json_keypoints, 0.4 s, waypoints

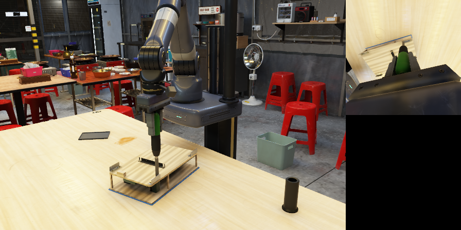R 454 317 1001, 0 -1 -100, 94 33 -1, 30. Base. Camera 979 1099 1332, -58 -76 -29, -79 61 -3
{"arm": {"points": [454.2, 317.6, 1120.6, 430.2, 308.4, 1000.8, 477.2, 324.9, 1000.4]}, "base": [0.0, 0.0, 0.000]}

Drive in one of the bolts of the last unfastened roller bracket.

{"arm": {"points": [453.0, 317.0, 1116.0, 443.7, 313.1, 996.0, 462.6, 319.7, 996.0]}, "base": [0.0, 0.1, 0.000]}
